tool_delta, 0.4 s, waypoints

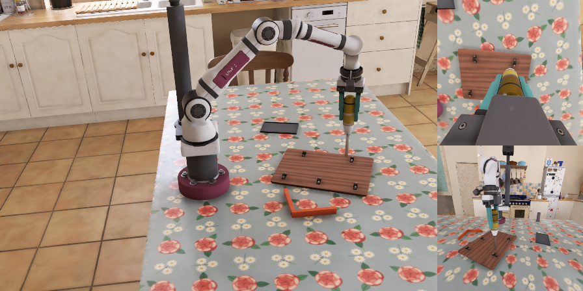R 390 640 1397, 3 100 6, 93 -1 -36, 36. Camera 819, -3 46 89, 100 7 0

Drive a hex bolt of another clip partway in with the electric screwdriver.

R500500499500500500490
